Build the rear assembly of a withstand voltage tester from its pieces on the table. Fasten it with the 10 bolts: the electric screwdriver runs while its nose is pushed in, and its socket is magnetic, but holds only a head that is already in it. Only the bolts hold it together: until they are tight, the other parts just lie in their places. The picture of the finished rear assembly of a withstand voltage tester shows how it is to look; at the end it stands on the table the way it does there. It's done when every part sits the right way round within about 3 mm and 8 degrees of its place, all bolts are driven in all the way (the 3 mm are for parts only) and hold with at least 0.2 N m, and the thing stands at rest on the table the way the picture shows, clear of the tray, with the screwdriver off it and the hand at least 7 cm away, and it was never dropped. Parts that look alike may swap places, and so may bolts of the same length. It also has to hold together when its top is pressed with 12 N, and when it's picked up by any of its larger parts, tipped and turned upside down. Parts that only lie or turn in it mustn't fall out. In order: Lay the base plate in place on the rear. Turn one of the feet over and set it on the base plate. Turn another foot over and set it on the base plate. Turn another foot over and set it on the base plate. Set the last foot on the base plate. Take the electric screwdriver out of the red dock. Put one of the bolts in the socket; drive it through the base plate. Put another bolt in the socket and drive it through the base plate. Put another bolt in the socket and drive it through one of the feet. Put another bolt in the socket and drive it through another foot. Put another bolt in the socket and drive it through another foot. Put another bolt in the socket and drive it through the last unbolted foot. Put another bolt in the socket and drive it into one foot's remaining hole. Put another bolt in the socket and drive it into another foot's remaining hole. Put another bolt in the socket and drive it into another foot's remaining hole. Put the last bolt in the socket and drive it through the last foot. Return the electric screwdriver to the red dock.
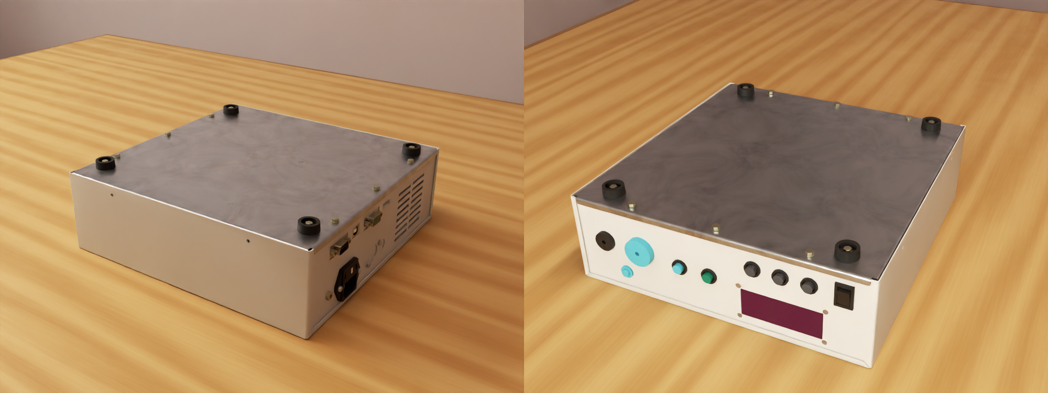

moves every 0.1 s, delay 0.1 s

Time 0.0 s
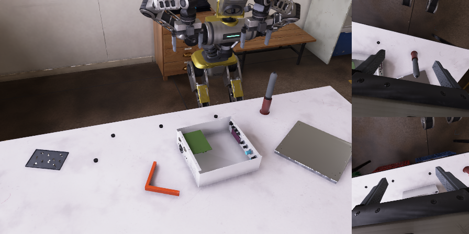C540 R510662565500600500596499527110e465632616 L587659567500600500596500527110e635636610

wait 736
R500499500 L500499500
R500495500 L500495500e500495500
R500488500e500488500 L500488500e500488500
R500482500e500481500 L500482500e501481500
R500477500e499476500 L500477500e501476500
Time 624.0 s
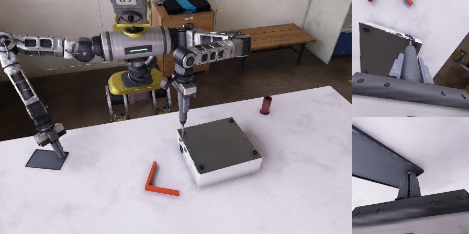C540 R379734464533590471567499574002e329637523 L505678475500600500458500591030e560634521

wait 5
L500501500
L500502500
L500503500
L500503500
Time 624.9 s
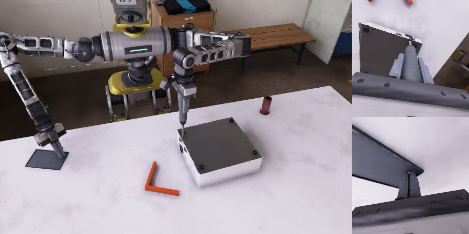C540 R379734464533590471567499574002e329637523 L505679475500600500458500591030e560635521

L500504500
hold
hold
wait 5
L500505500
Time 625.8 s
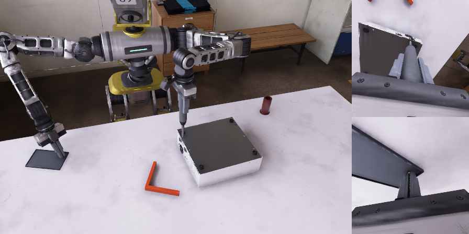C540 R379734464533590471567499574002e329637523 L505679475500600500458500591030e560635521

L500506500
L500506500
L500507500
hold
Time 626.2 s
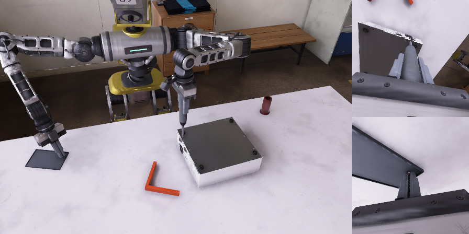C540 R379734464533590471567499574002e329637523 L505680475501600500458500591030e560635521

L500507500
hold
hold
L500507500
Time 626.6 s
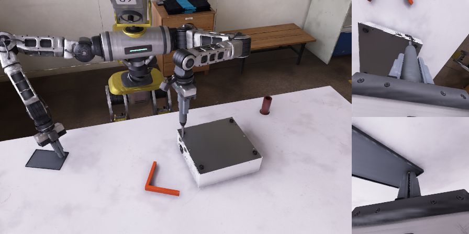C540 R379734464533590471567499574002e329637523 L505680475501600500458500591030e560635521

hold
L500507500
hold
L500507500
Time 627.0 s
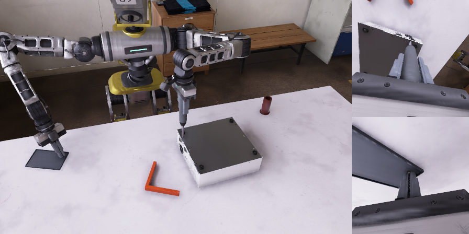C540 R379734464533590471567499574002e329637523 L505680475501600500458501591030e560635521

hold
L500508500
hold
L500507500
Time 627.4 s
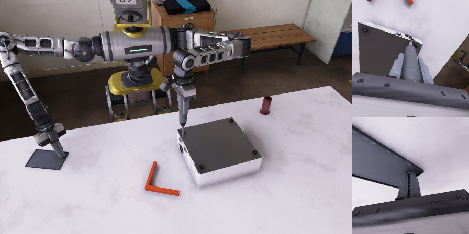C540 R379734464533590471567499574002e329637523 L505680475501600500458501591030e560635521

hold
hold
hold
hold
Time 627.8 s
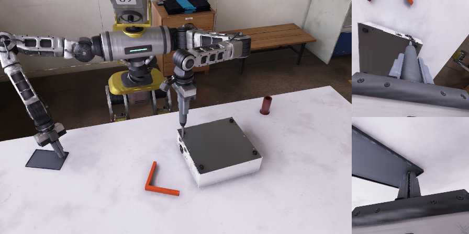C540 R379734464533590471567499574002e329637523 L505680475501600500458501591030e560635521

L500507500
hold
hold
hold
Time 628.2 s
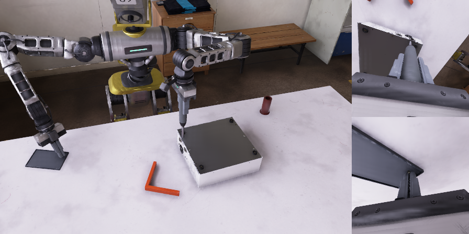C540 R379734464533590471567499574002e329637523 L505680475501600500458501591030e560635521

L500507500
hold
L500507500
hold
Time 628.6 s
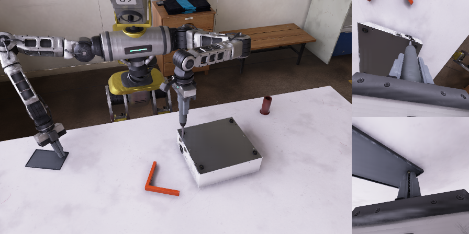C540 R379734464533590471567499574002e329637523 L505680475501600500458501591030e560635521

L500507500
hold
L500507500
hold
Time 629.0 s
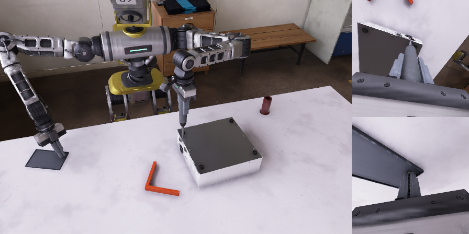C540 R379734464533590471567499574002e329637523 L505681475501600500458501591030e560636521

L500507500
hold
hold
hold
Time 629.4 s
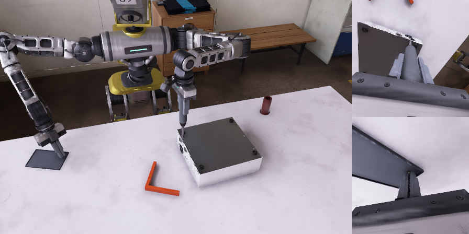C540 R379734464533590471567499574002e329637523 L505681475501600500458500591030e560636521

hold
hold
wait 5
Le498546490
hold
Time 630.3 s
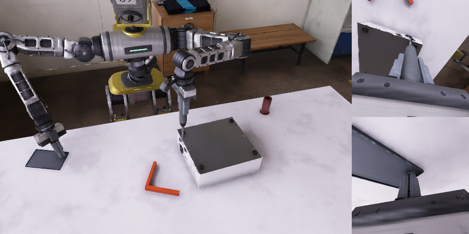C540 R379734464533590471567499574002e329637523 L505681475501600499459501591030e559643519

hold
R500501500500500500500
R500499500 L500506500
R501497500500499500500 L500504500e501497502
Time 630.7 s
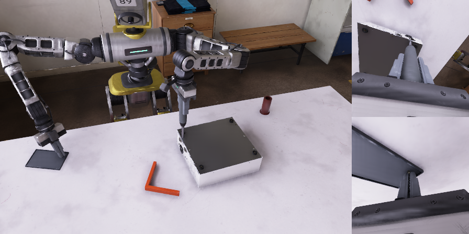C540 R379734464533590471567499574002e329637523 L505681475501600500458501591030e559646518

R504494499499495501500 L500499500
R507491500497489501500 L500494501e501490502
R514491501495479502500 L499490501501499500500e500483502
R520493502493470503500 L498483501501498500500e498478503
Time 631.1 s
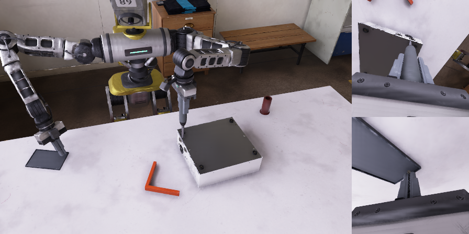C540 R384730465537589475547506588002e329636524 L505677476500600501457499590030e559641519

R523496503491465503500 L492480500500492500500e494474502
R524497504490462503500 L484480500499484500500e489474499
R525497504489460504500 L474483500499474500500
R527496505489459503500 L467488501500465500500
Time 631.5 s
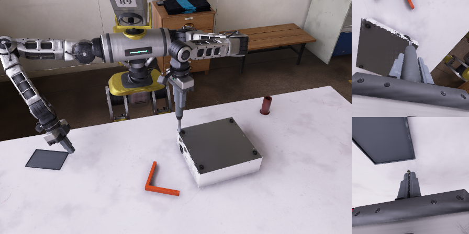C540 R393729466544588484498519598002e328644522 L498670476500600500437500578030e554631518

R527494505487458501500 L461490502500459500500
R527492505485458500500 L457490503500455500500
R525491505485460498500 L456490503499454500500e468478489
R523491504486462497500 L458490503499456500500
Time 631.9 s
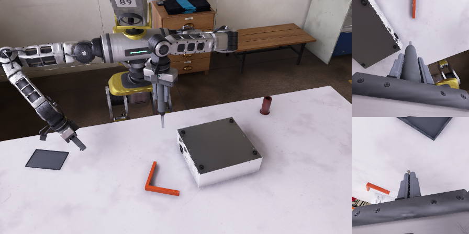C540 R405725469551586496442538572002e329653519 L480666476500600500403500523030e541623512

R523491503485462496500 L459490502500457500500
R524492504484460495500 L459491501500457501500
R525491504483460494500 L462492500499460500500
R526490504482461493500 L467493500500465500500
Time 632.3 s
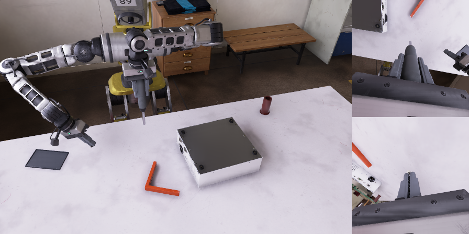C540 R415721470557582508418555517002e332665514 L462663477500600500408500461030e526616509

R525490503481463491500 L475495501500473501500
R524490503482465490500 L484496500499483500500
R524489503482465489500 L492497500500492500500
R524488502481463487500 L498499500500497500500
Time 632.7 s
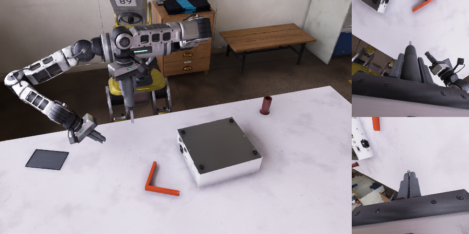C540 R427716472562576521440563450002e337675508 L454661477500600500423500436030e518613509

R525490503480463486500
R526492504479464485500
R525494504479466484500
R524496504479469483500
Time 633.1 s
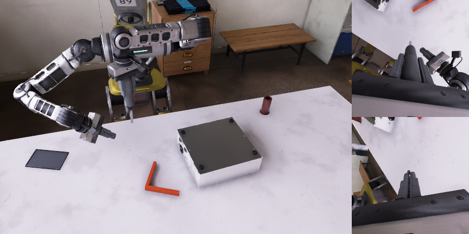C540 R438713474565568532492549413002e346685501 L454661477500600500424500435030e518613509

R525498504478469481500
R526498504478468480500
R525498504480471482500 L500499500
R521499504483475484500
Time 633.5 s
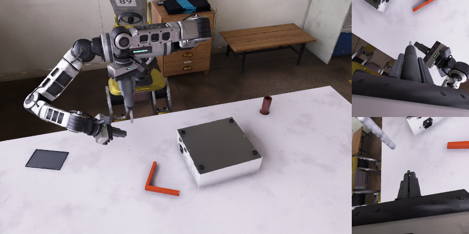C540 R449712476567561543543515411002e356693497 L454661476500600500424500436030e518613509

R515500503487482488500
R510499502491488492500
R505499501495493496500
hold
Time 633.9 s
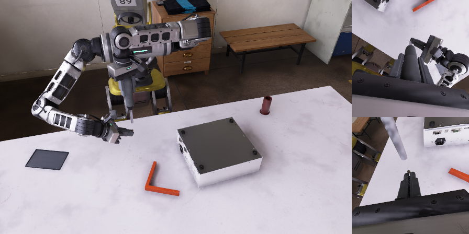C540 R453711476566558547558500418002e362696495 L454661477500600500424500436030e518613509

hold
hold
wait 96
R500496500
R500492500
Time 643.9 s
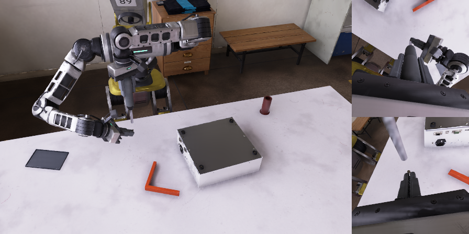C540 R453711476566558547558500418002e362696494 L454661477500600500424500436030e518613509

R500487500
R501483500
R501483500
R500486500
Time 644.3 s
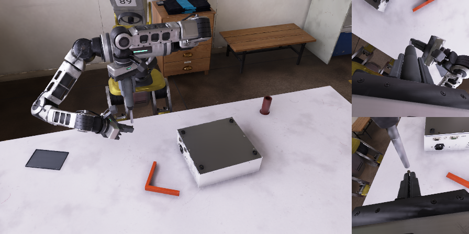C540 R453704476566559547558500418002e362694492 L454661477500600500424500436030e518613509

R500490500
R500494500
R500496500
hold
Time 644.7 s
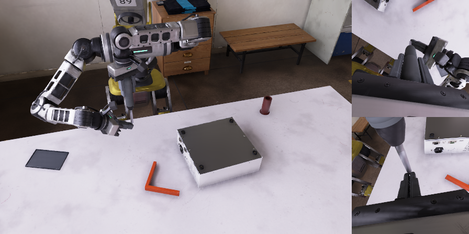C540 R453701476566559547558501418002e362693491 L454661477500600500424500436030e518613509

R500498499
hold
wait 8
R501499499
R501499498
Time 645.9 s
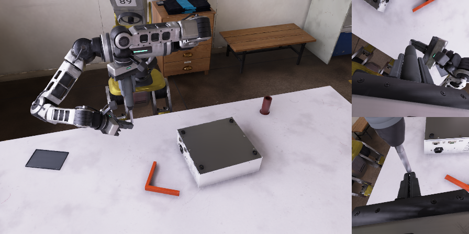C540 R453701476566559547558500418002e363692491 L454661476500600499424500436030e518613509

hold
hold
R500499501
hold
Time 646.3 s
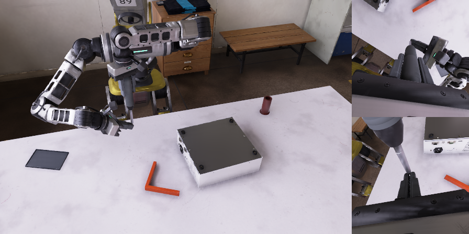C540 R454701476566559547558500418002e363692491 L454661477500600499424500436030e518613509

R500499501
hold
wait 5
L500500500500503501500
L500500500500512501500
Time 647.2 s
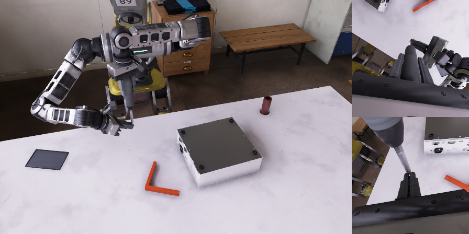C540 R454701476566559547558500418002e363692491 L454661477500600500423500436030e518613509

L500500500500521500500
L499500500500528500500
L500501501500532500500
L500500501500534500500
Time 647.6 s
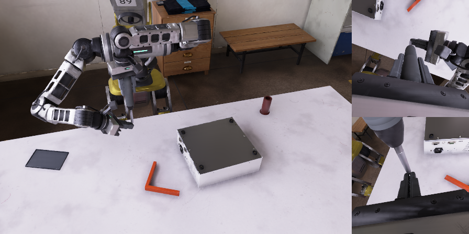C540 R454701476566559547558500418002e363692491 L454661477500600500404500472030e518616508

L500500500501534500500
L500500500501534500500
L500500500500533501500
L500499501500529501500
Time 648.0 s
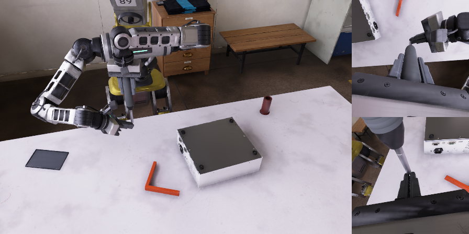C540 R454701476566558547557500418000e363692491 L454661477500600500403500524030e519619506

L500499501500523500500
L500499500500512500500
L500499500
L500499500501500500500
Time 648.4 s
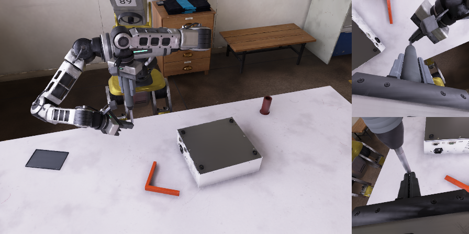C540 R454701476566558547558500418002e363692491 L454661477500600500410500543030e519620505

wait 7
R500499500
hold
hold
R500499500
hold
hold
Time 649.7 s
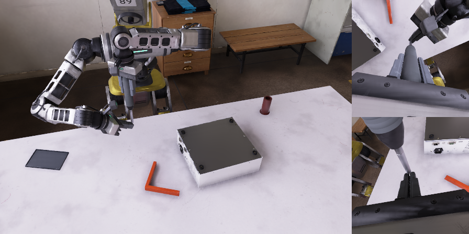C540 R454701476566559547558500418002e363692491 L454661477500600500410500543030e519620505

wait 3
R500500500500500500514
R500500500500500500508
hold
hold
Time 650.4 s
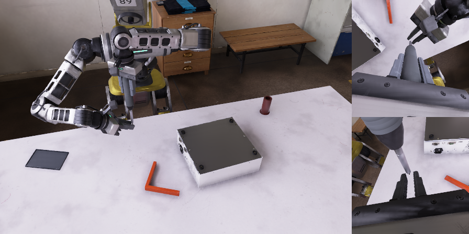C540 R454701476566559547558500418009e363692491 L454661477500600501410500543030e519620505

hold
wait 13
R498499499
R496498498 L500498500
R491496495 L502497499
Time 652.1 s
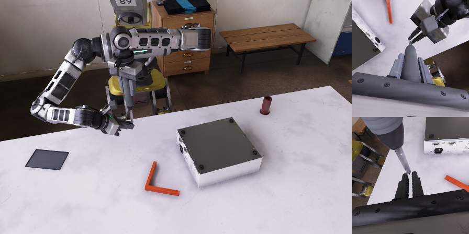C540 R453700476566559547558500418009e362692491 L454661477500600501410500543030e519620505

R485494493500500500531 L505495497
R477492491 L513495493
R470490489 L522496488
R465488488 L532497481500499500500
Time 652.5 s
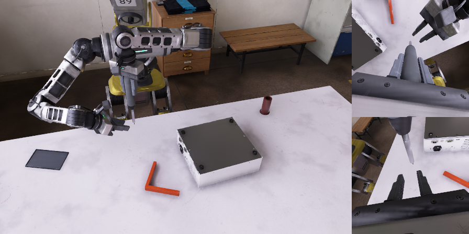C540 R443697471566559547558500418040e357689492 L460659474500600500410500543030e522620506

R463487488 L539497476
R463487489 L543498475500498500500
R463487489 L545500475
R463488489 L544500475500499500500e518497508
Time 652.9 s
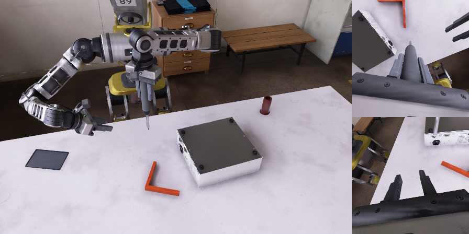C540 R427691466566559547557500418040e350683495 L478659463500600501409500541030e532623507

R463488489 L542500475500499500500
R464488490 L541499474499498500500
R464488490e488483504 L542502474
R463488490e488479503 L542507475500499500500e505505501
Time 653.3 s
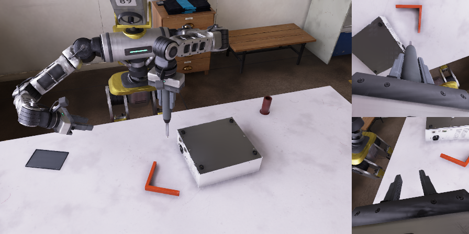C540 R413686462566558547558500418040e345676498 L495659453500600500408500540030e536624509

R461486489e490478502 L541512476
R465488490e493481501 L537515479499499500500
R471492491 L531517482499498499500
R479495494e498491499 L523514487
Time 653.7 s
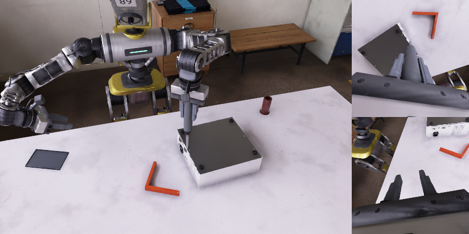C540 R397681457567558547558500418040e342669498 L512666443500600500408500538030e538628508

R486497496 L514509492
R492498498 L507504497500500500500
R498499499
L500499500
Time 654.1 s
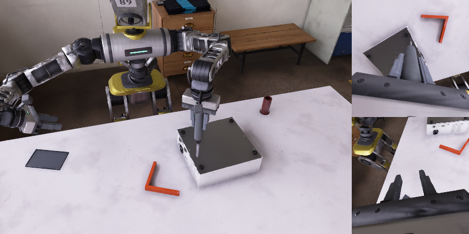C540 R391680455566558547558500418040e341667498 L518669440500600500407500537030e538630508

hold
L499499500
hold
hold
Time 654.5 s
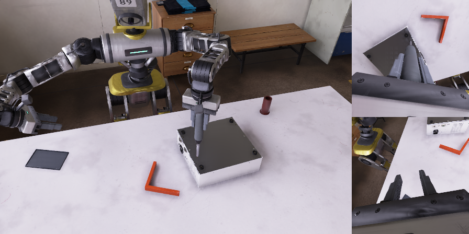C540 R391680455566559547558500418040e341667498 L518669440500600500407500537030e538630508

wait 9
L500503500
L500509501
L500514500
L499516499
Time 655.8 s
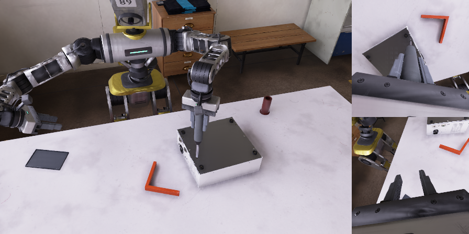C540 R391680455566559547558500418040e341667498 L518672440500600500407500537030e539631508

L499513498
L500507499
L501503500
L500502501
